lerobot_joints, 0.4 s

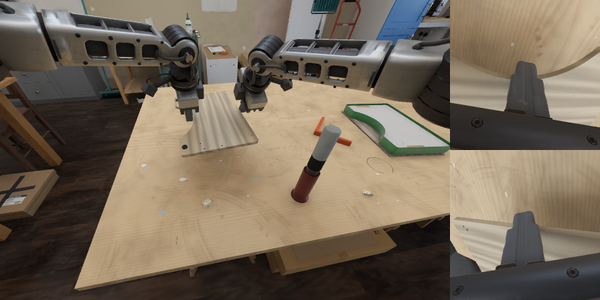R joints 100 13 -102 67 -97 59 130, 634 -17 153, 50 17 -85, -80 -28 -53, 0. L joints 110 24 -113 79 -86 74 163, 576 147 149, 29 11 -95, 89 33 31, 0. Torso joints 308. Base. Head 4 42. Camera 124 6 427, 74 5 -67, 7 -100 0
{"right_j1.pos": 100.3, "right_j2.pos": 12.9, "right_j3.pos": -101.9, "right_j4.pos": 67.2, "right_j5.pos": -96.8, "right_j6.pos": 59.2, "right_j7.pos": 129.7, "right_grip.pos": 0, "left_j1.pos": 110.5, "left_j2.pos": 24.1, "left_j3.pos": -113.5, "left_j4.pos": 78.8, "left_j5.pos": -85.9, "left_j6.pos": 74.0, "left_j7.pos": 163.2, "left_grip.pos": 0, "t1.pos": 307.6, "forward.pos": 0.0, "left.pos": 0.0, "turn_left.pos": 0.0, "pan.pos": 4.0, "tilt.pos": 42.0}

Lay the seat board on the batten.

{"right_j1.pos": 99.6, "right_j2.pos": 21.9, "right_j3.pos": -100.8, "right_j4.pos": 71.7, "right_j5.pos": -95.4, "right_j6.pos": 57.8, "right_j7.pos": 125.3, "right_grip.pos": 0, "left_j1.pos": 107.6, "left_j2.pos": 12.5, "left_j3.pos": -110.4, "left_j4.pos": 68.7, "left_j5.pos": -84.6, "left_j6.pos": 73.4, "left_j7.pos": 162.2, "left_grip.pos": 0, "t1.pos": 307.6, "forward.pos": 0.1, "left.pos": 0.0, "turn_left.pos": 0.0, "pan.pos": 3.8, "tilt.pos": 42.0}
